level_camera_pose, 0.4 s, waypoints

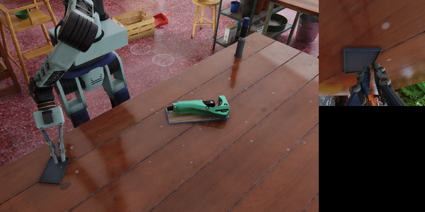R -371 836 631, 25 69 -68, 94 0 34, 11. Base. Camera 880, 0 68 74, 100 0 0
R407709408525569432594500534011 B500500500

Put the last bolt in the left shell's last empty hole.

R407704408525569432594499534000
